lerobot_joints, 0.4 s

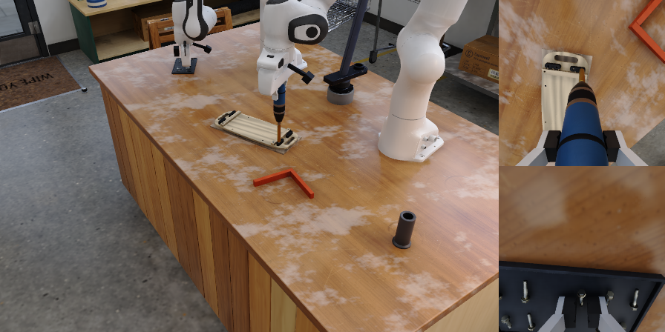R joints -34 20 0 158 14 1 -21, 355 -587 16, 1 -1 -100, 47 88 0, 10. L joints 39 -13 -5 153 -2 41 -24, 393 134 212, -1 2 -100, 87 49 0, 37. Camera 1173 1180 917, -43 -67 -60, -84 55 -2
{"right_j1.pos": -34.1, "right_j2.pos": 20.2, "right_j3.pos": -0.3, "right_j4.pos": 157.7, "right_j5.pos": 14.2, "right_j6.pos": 1.2, "right_j7.pos": -20.6, "right_grip.pos": 12, "left_j1.pos": 38.8, "left_j2.pos": -13.5, "left_j3.pos": -4.8, "left_j4.pos": 153.2, "left_j5.pos": -1.9, "left_j6.pos": 41.1, "left_j7.pos": -24.5, "left_grip.pos": 46}

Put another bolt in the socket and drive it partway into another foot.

{"right_j1.pos": -34.1, "right_j2.pos": 20.2, "right_j3.pos": -0.2, "right_j4.pos": 157.7, "right_j5.pos": 14.2, "right_j6.pos": 1.2, "right_j7.pos": -20.6, "right_grip.pos": 0, "left_j1.pos": 38.8, "left_j2.pos": -13.7, "left_j3.pos": -4.8, "left_j4.pos": 153.1, "left_j5.pos": -1.9, "left_j6.pos": 41.4, "left_j7.pos": -24.4, "left_grip.pos": 0}
